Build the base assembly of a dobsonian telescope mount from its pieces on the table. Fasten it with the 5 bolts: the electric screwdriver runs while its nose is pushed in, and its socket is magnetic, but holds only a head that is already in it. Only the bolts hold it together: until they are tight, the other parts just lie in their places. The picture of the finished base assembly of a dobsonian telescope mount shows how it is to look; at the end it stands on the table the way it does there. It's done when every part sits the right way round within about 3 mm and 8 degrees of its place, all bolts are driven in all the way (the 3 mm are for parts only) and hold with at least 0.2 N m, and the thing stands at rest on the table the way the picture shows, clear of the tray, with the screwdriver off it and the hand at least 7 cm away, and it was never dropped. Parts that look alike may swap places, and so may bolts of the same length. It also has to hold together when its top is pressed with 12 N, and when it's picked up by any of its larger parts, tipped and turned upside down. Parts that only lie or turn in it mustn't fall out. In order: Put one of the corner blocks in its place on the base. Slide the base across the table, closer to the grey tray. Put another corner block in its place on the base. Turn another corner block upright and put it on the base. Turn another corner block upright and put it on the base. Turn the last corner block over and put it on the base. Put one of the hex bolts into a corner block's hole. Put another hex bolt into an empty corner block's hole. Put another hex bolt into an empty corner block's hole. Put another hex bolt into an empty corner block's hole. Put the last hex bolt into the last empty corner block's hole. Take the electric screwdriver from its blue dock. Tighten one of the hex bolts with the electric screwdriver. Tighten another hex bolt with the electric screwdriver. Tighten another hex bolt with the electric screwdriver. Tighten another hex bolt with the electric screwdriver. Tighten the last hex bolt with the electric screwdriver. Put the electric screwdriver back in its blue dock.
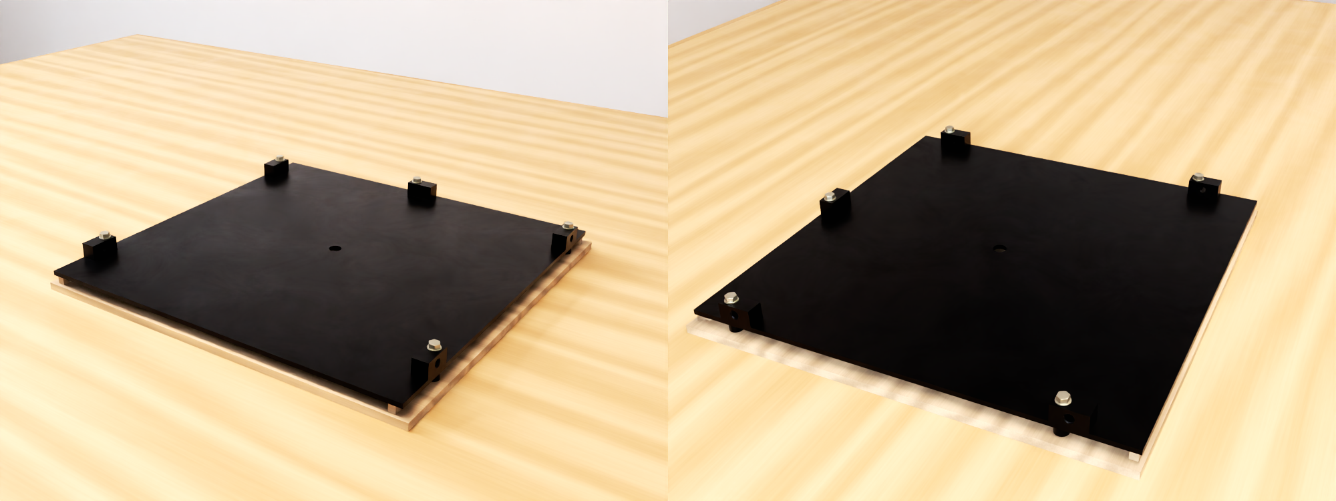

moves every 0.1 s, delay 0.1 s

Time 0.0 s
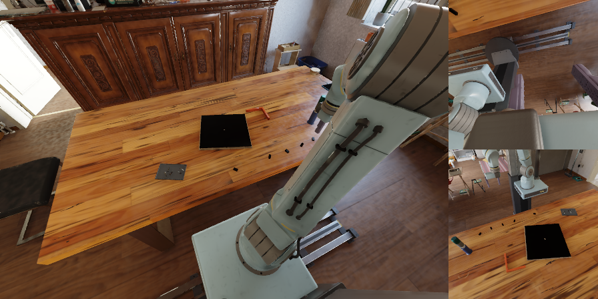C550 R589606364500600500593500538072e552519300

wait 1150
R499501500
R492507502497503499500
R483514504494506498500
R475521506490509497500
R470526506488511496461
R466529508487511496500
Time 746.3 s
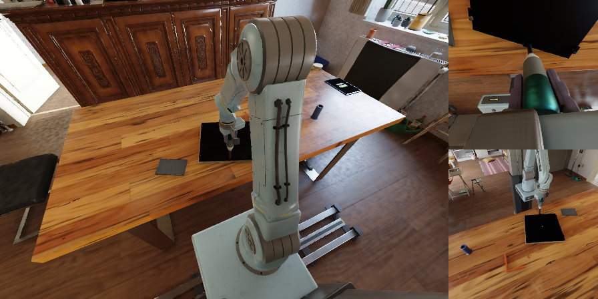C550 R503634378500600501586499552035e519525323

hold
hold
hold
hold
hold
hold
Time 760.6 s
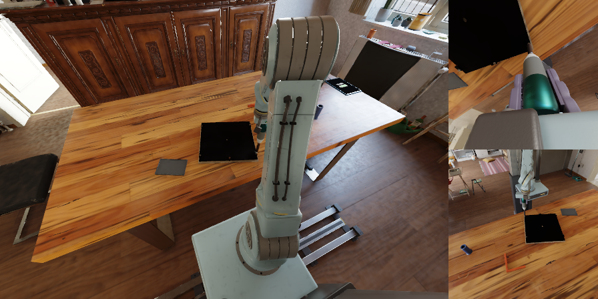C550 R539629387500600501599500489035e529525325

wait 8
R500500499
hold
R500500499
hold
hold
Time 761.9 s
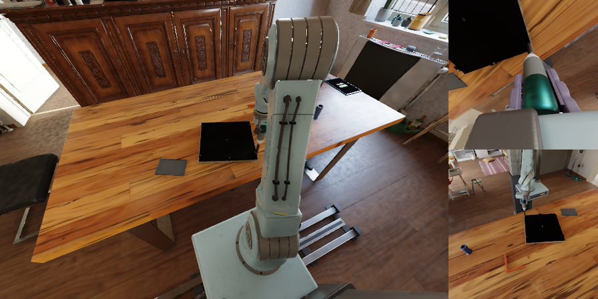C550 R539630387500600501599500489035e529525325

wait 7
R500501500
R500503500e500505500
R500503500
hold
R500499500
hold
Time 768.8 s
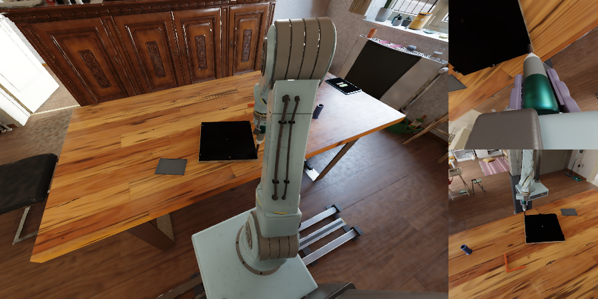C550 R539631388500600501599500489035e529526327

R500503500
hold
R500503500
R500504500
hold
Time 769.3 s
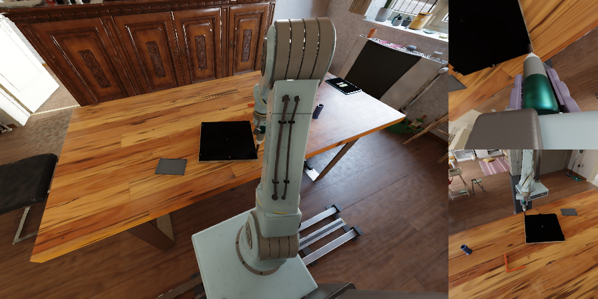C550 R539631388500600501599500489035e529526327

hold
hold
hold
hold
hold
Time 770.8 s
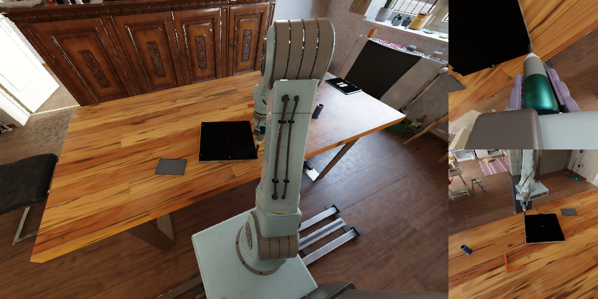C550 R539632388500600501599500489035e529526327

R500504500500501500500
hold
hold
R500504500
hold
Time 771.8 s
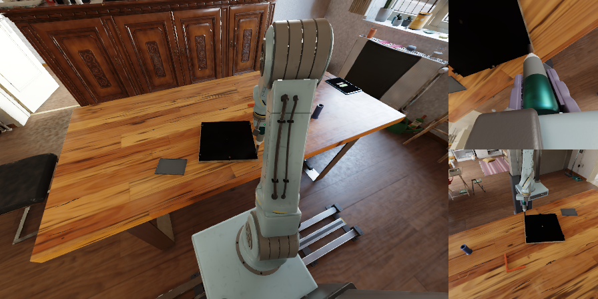C550 R539632388500600501599500488035e529527328

hold
R500504500500501500500
hold
R501504500
R501504500
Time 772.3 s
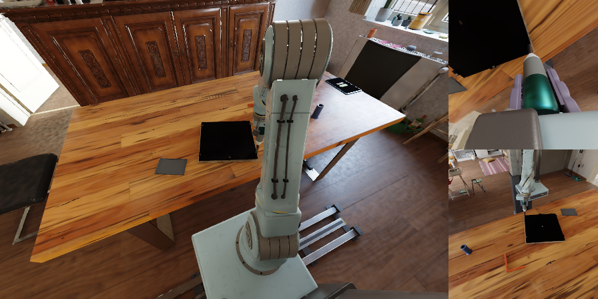C550 R538633388501600501599500487035e528527328

hold
R500504500
hold
hold
R501504500
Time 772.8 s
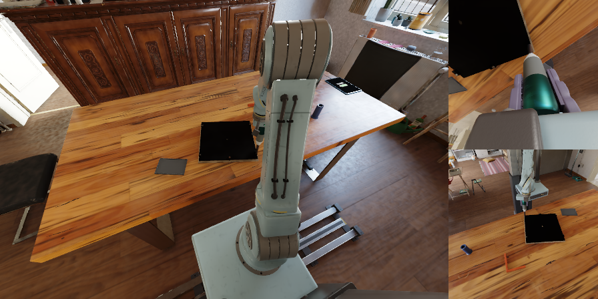C550 R539633388500600501599500487035e528527328

hold
R500499500500500500500
hold
hold
hold
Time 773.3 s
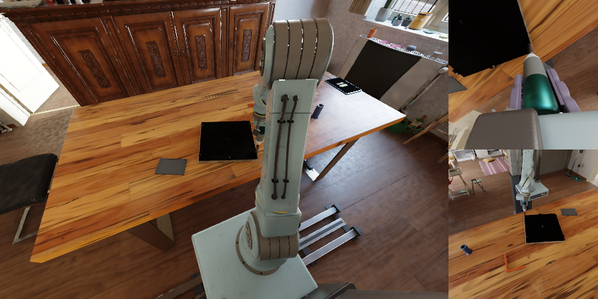C550 R538632388500600501599500488035e528526327

hold
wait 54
R500499500
R500495500
R500492500
R500488500
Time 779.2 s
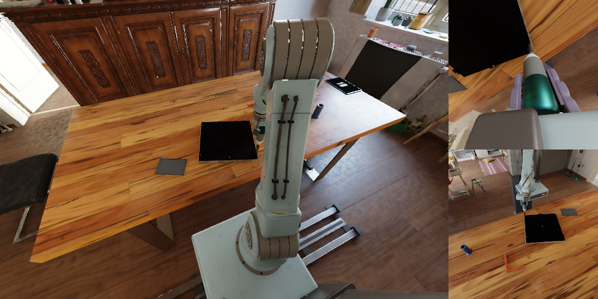C550 R538631388500600501599500488035e528526327

R500491500
hold
R500499500
R500499500
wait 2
B500498500
B500491500
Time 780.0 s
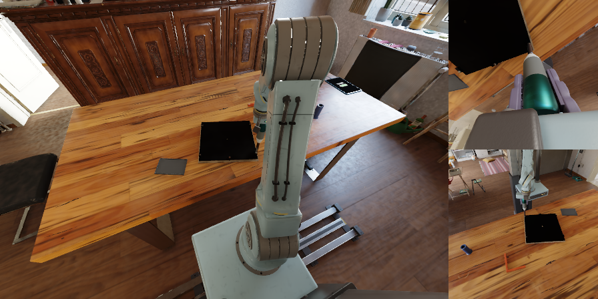C550 R538628388500600501599500488035e529525325

B500480500
B500469500
B500459500
B500451500
B500444500
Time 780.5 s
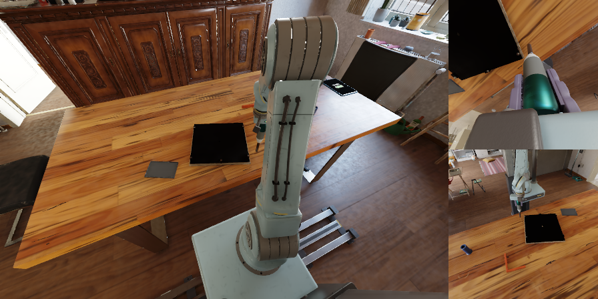C550 R539628388500600501599500488035e526525324

B500440499
B500436499
B500435500
B500436500
B500440500
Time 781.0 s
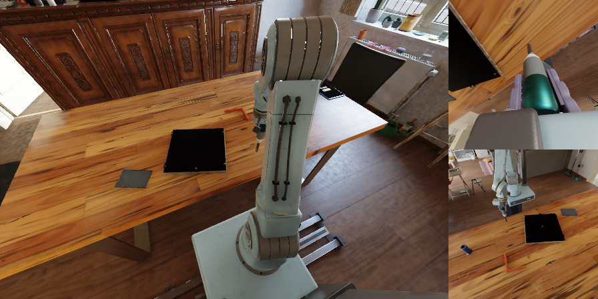C550 R538629388500600501599500488035e525525324

B500445500
B500451500
B500459500
B501468500
B501479500
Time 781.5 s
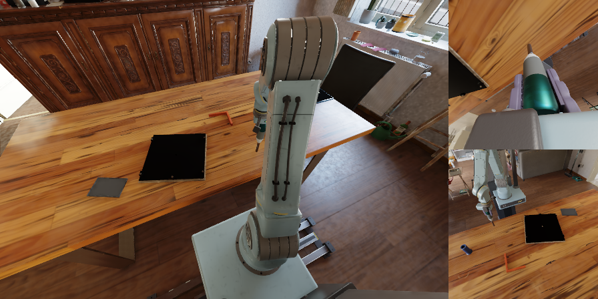C550 R538629388500600501599500488035e527525324

B499490500
hold
hold
hold
hold
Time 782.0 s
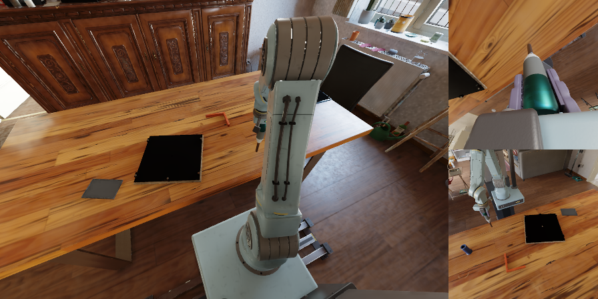C550 R538629388500600501599500488035e529525325

hold
hold
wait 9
R501494501
R503485503
R508477510500498500500
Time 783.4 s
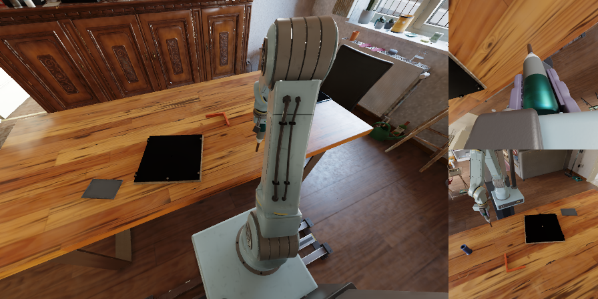C550 R538628388500600501599500488035e529525325

R515474520500497500500
R522474530500496500500
R525476534500495500500
R526480537500495499500
R525485539501495499500
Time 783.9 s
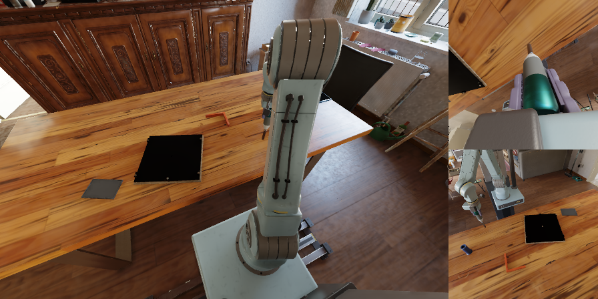C550 R546616398500600501600500493035e532527328

R527488541501495500500
R529490540500495500500
R529492540500494500500
R527494541501494500500
R527497540501495500500
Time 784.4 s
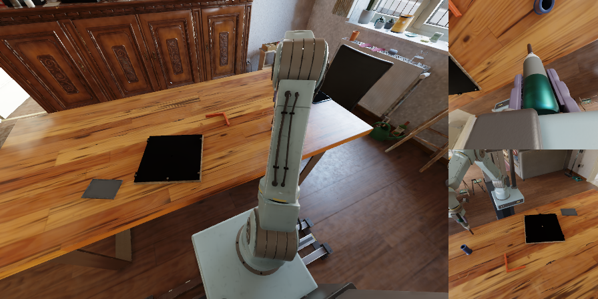C550 R562609421500600500600500504035e540539345

R527500537501495500500
R522504530501496500500
R514507520
R507506510500499499500
R503502504
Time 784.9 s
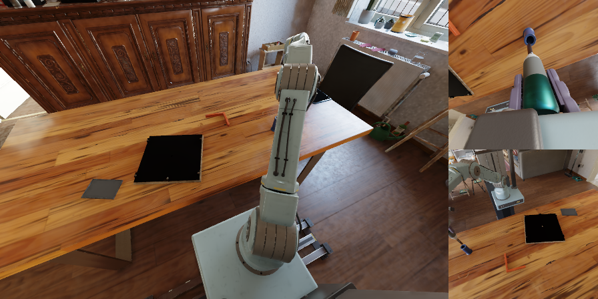C550 R575610438500600501599500512035e549557360

hold
hold
hold
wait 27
R500503500
R500511500
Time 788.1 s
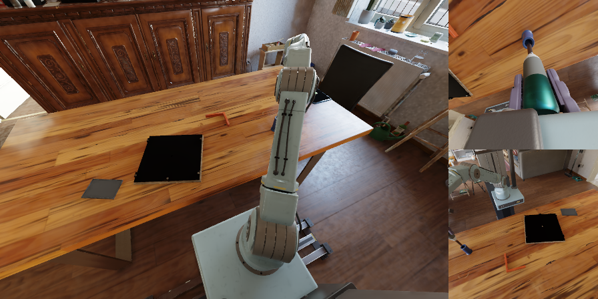C550 R576611439500600501599500513035e550559361

R500519500
R500523500
R500525501
R500527501
R500527500
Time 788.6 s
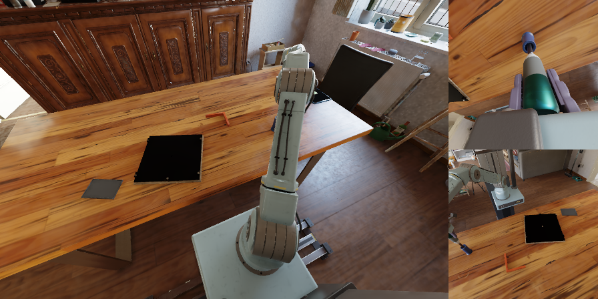C550 R576621440500600501599500513035e550560362

R500527499
R500523499
R499520499
R499514499
R500508500
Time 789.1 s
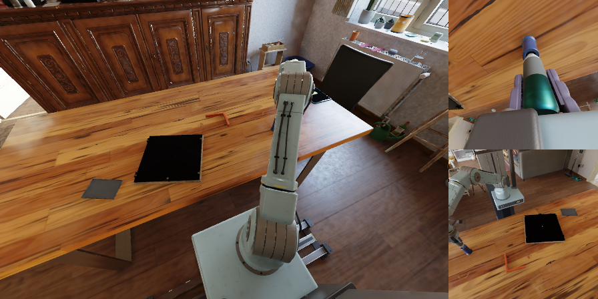C550 R575635439500600501599500513035e550563364

R500503500
hold
hold
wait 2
R500501500500500500514
R500501500500500500504
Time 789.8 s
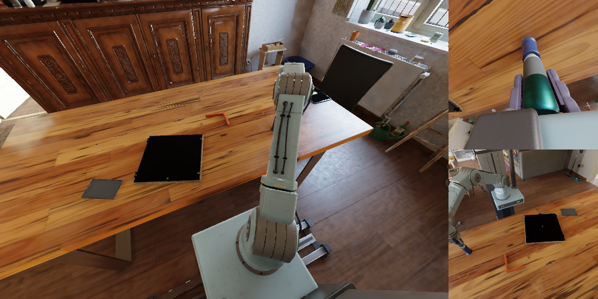C550 R575638439501600501599499513035e550564365

R500501500500500501511
R499500500
R498499499500500500500
R498496499
R499490500
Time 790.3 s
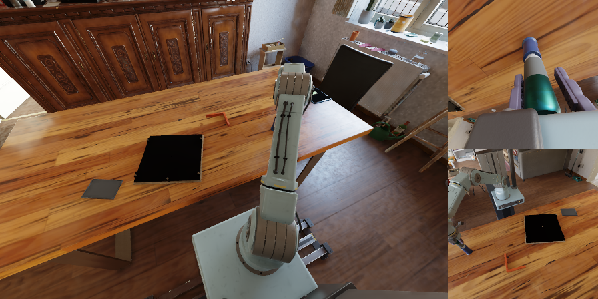C550 R575638439500600501599500513047e550564364

R500482501
R499474500
R499469499
R499467499
R500471500
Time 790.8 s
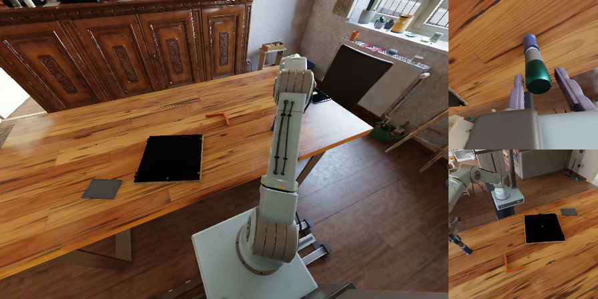C550 R575627439500600502599500513047e550560363

R500476501
R500485501
hold
hold
hold
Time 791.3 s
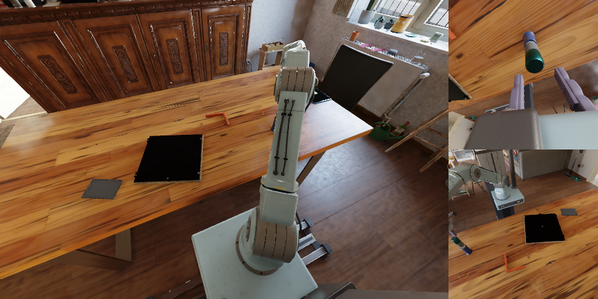C550 R574617439500600501599500513047e549559361

hold
hold
hold
hold
hold
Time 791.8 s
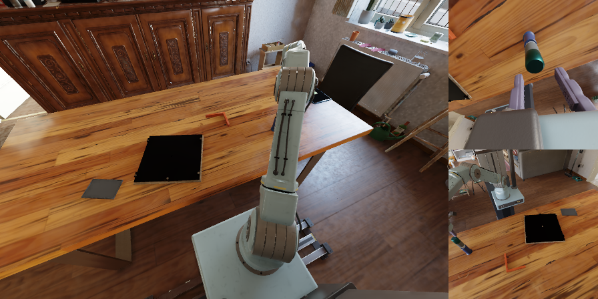C550 R574617439500600501599500513047e549559361

hold
hold
hold
hold
hold
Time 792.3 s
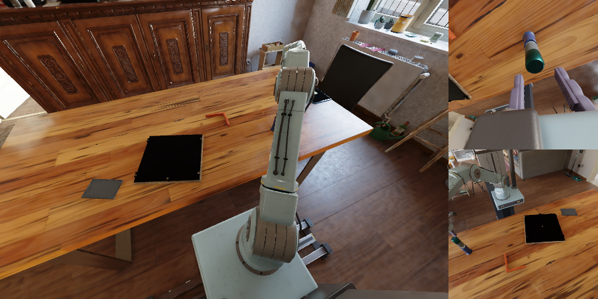C550 R574617439500600501599500513047e549559361

done
